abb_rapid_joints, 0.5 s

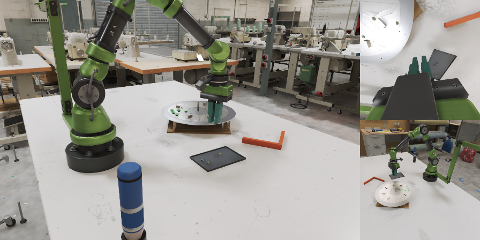R joints 14 22 -2 109 -13 57 -59, 378 -104 91, 0 2 -100, 44 -90 -2, 11. Camera -172 -743 401, 51 79 -35, 84 -54 1
MoveAbsJ [14.0,22.3,-2.3,109.0,-12.9,57.4,-59.5], vmax, fine, tool0;
g_MoveTo 11.1;

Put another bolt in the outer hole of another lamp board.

MoveAbsJ [19.5,21.0,-8.5,116.3,-8.2,51.2,-50.6], vmax, fine, tool0;
